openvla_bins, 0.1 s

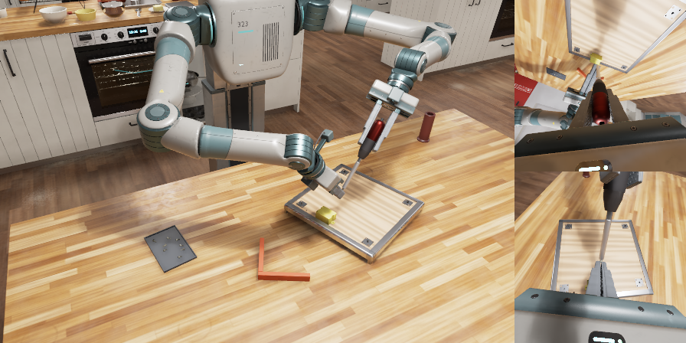R 230 60 1125, 52 41 74, 56 49 -67, 2. L 305 -76 1081, -47 88 -8, 88 46 -11, 32. Camera 820, 0 -81 -58

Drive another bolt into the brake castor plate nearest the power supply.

128 128 128 128 128 128 0 128 128 128 128 128 128 44
